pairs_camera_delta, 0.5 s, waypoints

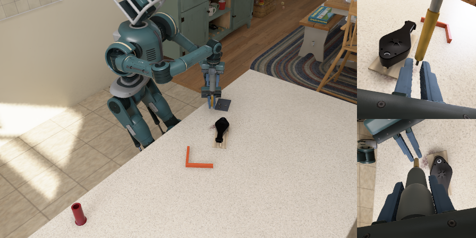R 177 -184 1792, 3 80 61, 97 12 -21, 38. L 183 -71 1896, -1 83 -55, -100 2 5, 13. Base. Camera 1199, -4 -79 -61

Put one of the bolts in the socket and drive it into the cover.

R: position x=+2 y=+4 z=-38 grip=-10 | L: position x=+3 y=-15 z=+2 rotation rx=+3.3 ry=-1.1 rz=-0.4 grip=-4 | base forward=+0 left=+0 turn_left=+0.0
